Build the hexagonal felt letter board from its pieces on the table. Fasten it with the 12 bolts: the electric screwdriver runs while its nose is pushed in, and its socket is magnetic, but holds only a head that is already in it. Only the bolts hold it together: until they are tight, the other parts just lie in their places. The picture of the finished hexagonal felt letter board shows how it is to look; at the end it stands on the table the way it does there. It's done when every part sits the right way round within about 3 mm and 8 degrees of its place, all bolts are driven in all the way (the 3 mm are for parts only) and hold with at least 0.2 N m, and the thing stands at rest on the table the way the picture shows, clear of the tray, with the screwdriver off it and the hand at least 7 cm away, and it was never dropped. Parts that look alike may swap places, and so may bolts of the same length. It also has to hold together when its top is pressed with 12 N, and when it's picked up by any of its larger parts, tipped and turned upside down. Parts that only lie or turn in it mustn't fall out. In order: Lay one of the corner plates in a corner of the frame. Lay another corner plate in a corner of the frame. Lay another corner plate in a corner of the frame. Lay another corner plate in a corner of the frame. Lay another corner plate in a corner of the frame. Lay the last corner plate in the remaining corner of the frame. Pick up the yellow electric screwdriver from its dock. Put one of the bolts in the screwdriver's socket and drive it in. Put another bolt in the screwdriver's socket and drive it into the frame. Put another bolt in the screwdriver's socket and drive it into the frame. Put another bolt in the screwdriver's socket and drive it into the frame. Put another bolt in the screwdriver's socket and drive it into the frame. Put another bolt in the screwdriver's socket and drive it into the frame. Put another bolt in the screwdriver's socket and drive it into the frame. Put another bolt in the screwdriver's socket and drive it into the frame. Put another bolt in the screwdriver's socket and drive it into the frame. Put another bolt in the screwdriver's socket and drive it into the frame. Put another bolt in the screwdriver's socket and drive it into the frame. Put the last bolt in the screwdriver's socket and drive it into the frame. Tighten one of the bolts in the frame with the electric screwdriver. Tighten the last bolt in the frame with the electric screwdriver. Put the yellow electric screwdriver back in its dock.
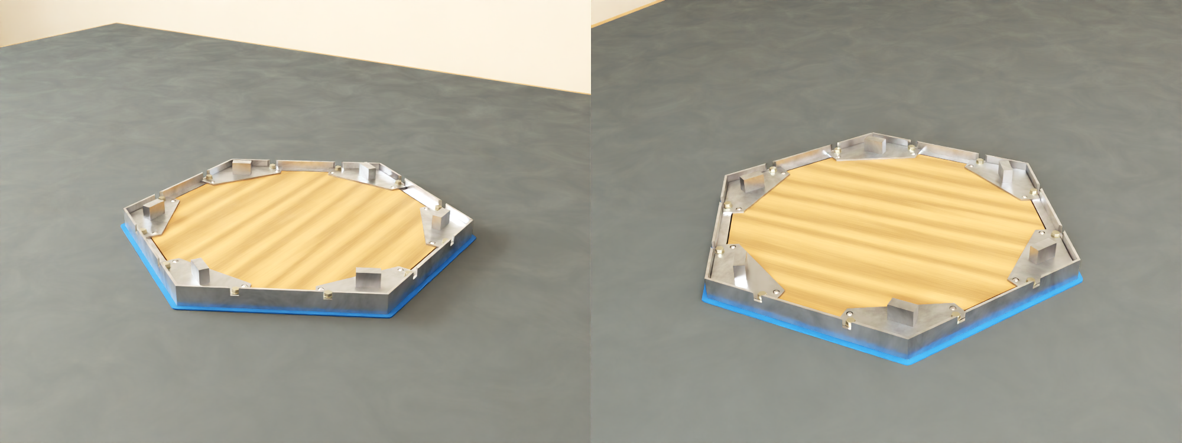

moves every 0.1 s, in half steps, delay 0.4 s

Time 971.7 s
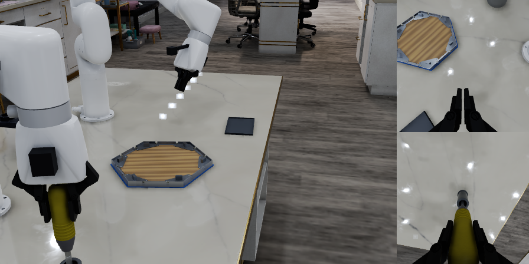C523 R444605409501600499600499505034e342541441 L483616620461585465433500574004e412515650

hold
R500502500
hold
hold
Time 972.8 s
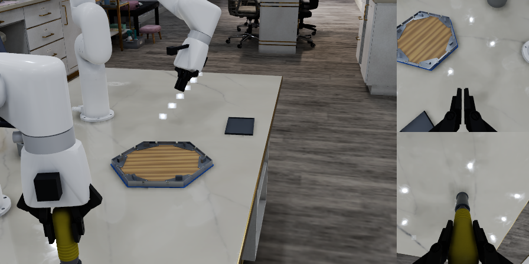C523 R445612409501600499600499505034e342542439 L483616620461585465433500574004e412515650

hold
hold
hold
hold
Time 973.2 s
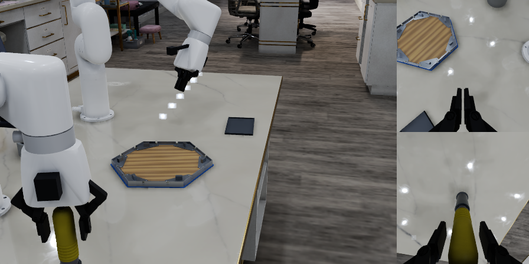C523 R445612409501600499600499505065e342542439 L483616620461585465433500574004e412515650

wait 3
R500492500
R500482500
R502460500
R502442500
R500424500
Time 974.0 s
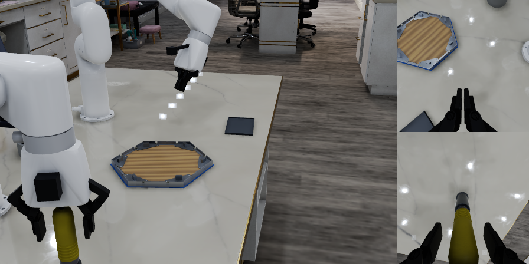C523 R445612409501600499600499505070e342542439 L483616620461585465433500574004e412515650

R496416501500500500500
R496420501
R500436500
R500458498
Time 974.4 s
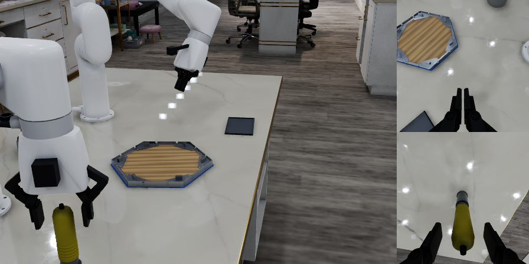C523 R445605409502600499600498505070e342540441 L483616620461585465433500574004e412515650

R502472500e508498498
R500490500
hold
hold
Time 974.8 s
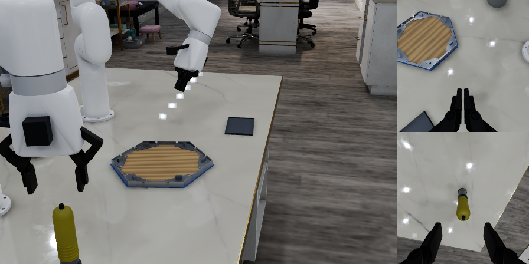C523 R444589409502600499600498505070e343537444 L483616620461585465433500574004e412515650

hold
R500500500
hold
hold
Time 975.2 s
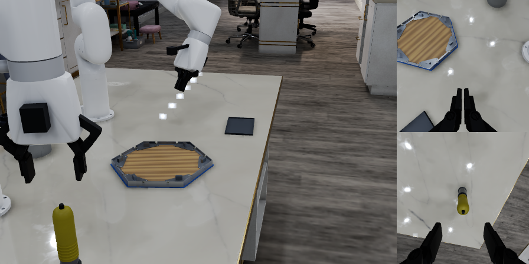C523 R445585409502600499600498505070e344536444 L483616620461585465433500574004e412515650

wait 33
L500500500500500500540
L500500500500500500540
L500500500500500500540
L500500500500500500540
L500500500500500500540
L500500500500500500540
L500500500500500500532
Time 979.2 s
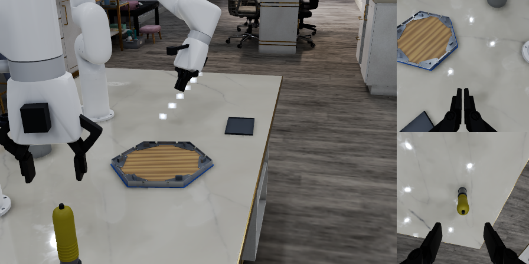C523 R445585409502600499600498505070e344536444 L483616620461585465433500574009e412515650

hold
hold
hold
hold
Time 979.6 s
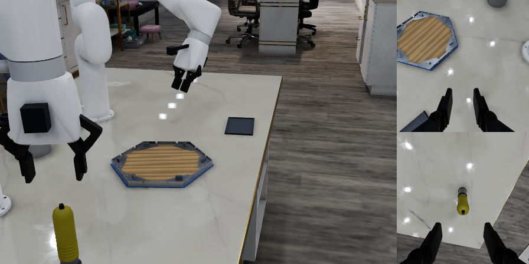C523 R445585409502600499600498505070e344536444 L483616620461585465433500574041e412515650

hold
hold
hold
hold
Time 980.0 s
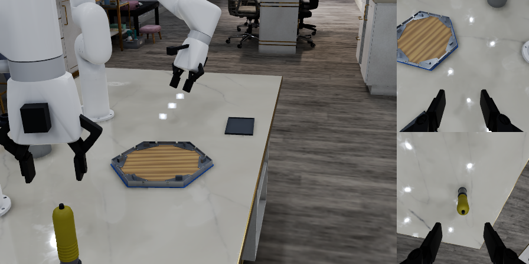C523 R445585409502600499600498505070e344536444 L483616620461585465433500574060e412515650

hold
hold
hold
hold
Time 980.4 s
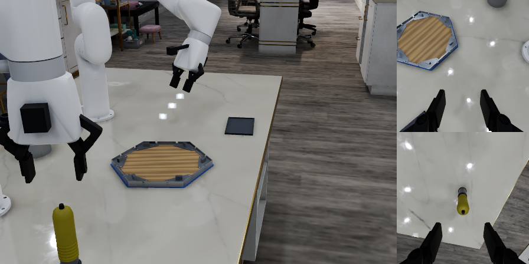C523 R445585409502600499600498505070e344536444 L483616620461585465433500574060e412515650

hold
hold
hold
hold
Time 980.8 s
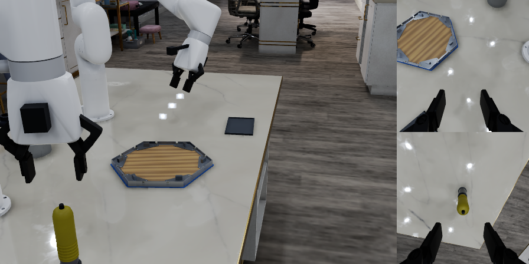C523 R445585409502600499600498505070e344536444 L483616620461585465433500574060e412515650

done
